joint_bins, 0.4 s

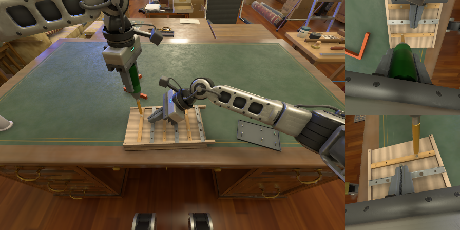R joints 57 25 -74 90 -88 50 -43, 437 71 62, -3 77 -64, 100 4 1, 2. L joints 97 32 -90 92 -84 94 -42, 471 120 193, 0 0 -100, -98 21 0, 38. Torso joints 355. Base. Head 0 50. Camera 117 0 464, 64 0 -77, 0 -100 0

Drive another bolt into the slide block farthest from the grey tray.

132 133 135 137 136 132 129 0 147 136 142 140 147 150 137 0 128 128 128 128 128 128
